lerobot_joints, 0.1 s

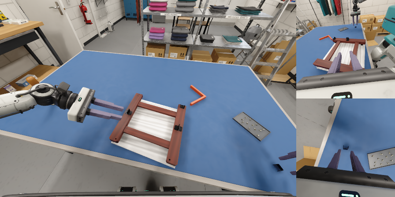R joints 98 116 -111 111 -98 78 -98, 224 -563 48, 0 1 -100, 100 8 0, 39. L joints 78 70 -98 109 -33 46 93, 401 120 156, 0 -89 -46, -100 -1 0, 34. Torso joints 330. Base. Camera 148 -1 537, 66 0 -75, -1 -100 0
{"right_j1.pos": 97.8, "right_j2.pos": 116.0, "right_j3.pos": -111.2, "right_j4.pos": 111.2, "right_j5.pos": -98.1, "right_j6.pos": 78.3, "right_j7.pos": -98.0, "right_grip.pos": 30, "left_j1.pos": 77.7, "left_j2.pos": 69.7, "left_j3.pos": -98.0, "left_j4.pos": 109.4, "left_j5.pos": -32.7, "left_j6.pos": 45.5, "left_j7.pos": 93.0, "left_grip.pos": 26, "t1.pos": 330.5, "forward.pos": 0.0, "left.pos": 0.0, "turn_left.pos": 0.0}

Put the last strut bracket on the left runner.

{"right_j1.pos": 97.4, "right_j2.pos": 115.8, "right_j3.pos": -112.0, "right_j4.pos": 111.2, "right_j5.pos": -98.7, "right_j6.pos": 77.1, "right_j7.pos": -97.7, "right_grip.pos": 30, "left_j1.pos": 77.7, "left_j2.pos": 69.7, "left_j3.pos": -98.0, "left_j4.pos": 109.4, "left_j5.pos": -32.7, "left_j6.pos": 45.5, "left_j7.pos": 93.0, "left_grip.pos": 26, "t1.pos": 330.5, "forward.pos": 0.0, "left.pos": 0.0, "turn_left.pos": 0.0}
